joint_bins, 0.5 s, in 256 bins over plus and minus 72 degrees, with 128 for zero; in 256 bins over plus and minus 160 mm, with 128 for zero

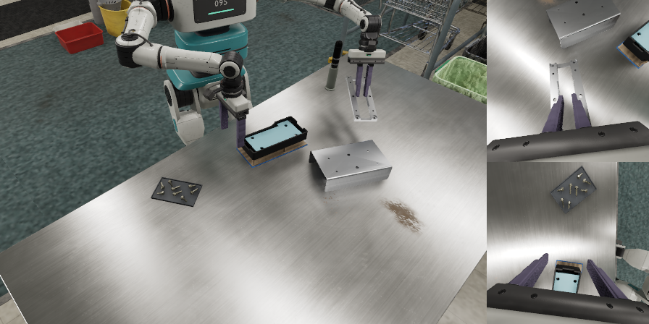R joints 91 27 -92 83 -89 88 -39, 519 -129 913, 0 0 -100, -100 -8 0, 96. L joints 17 74 -14 99 80 -76 -14, 472 455 877, 32 -14 -94, -44 -90 -1, 20. Torso joints 351. Base. Camera 1407 -529 1745, -64 32 -70, 44 90 1

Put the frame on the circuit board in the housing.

128 128 128 128 128 128 128 192 151 106 113 137 123 110 120 61 128 128 128 128
